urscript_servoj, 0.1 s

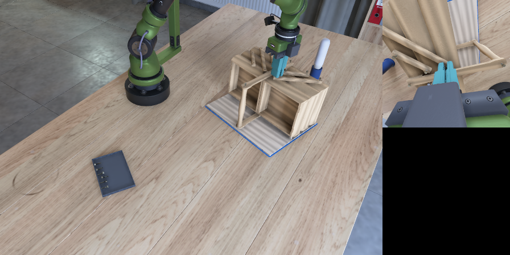R joints -28 26 -15 83 -18 86 8, 440 133 954, -1 0 -100, -35 -94 0, 6. Camera 708 -728 1533, -41 59 -69, 82 57 1
servoj([-0.4874, 0.4533, -0.2705, 1.4517, -0.3106, 1.4925, 0.1340])
rq_move(239)

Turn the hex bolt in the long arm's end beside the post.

servoj([-0.5635, 0.4628, -0.3807, 1.4513, -0.2590, 1.5003, 0.5713])
rq_move(255)
